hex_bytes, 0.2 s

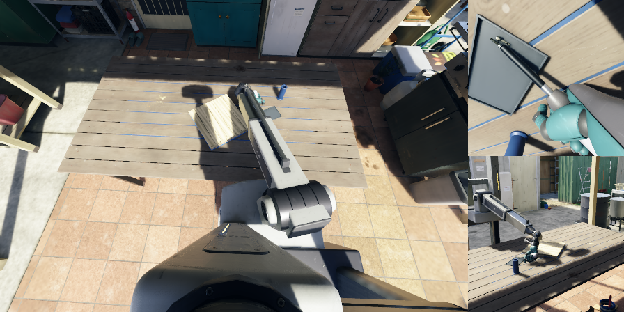R 212 844 740, 93 16 32, -21 97 13, 0, tips 36 65 102, 18 32 74, 5 29 74, -8 26 68, -20 28 68. Base. Camera 884, 0 93 36, 100 0 0

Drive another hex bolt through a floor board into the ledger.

82E7F37FA800800800FFF7F88027F1800800800800800800800800800800800800800800800
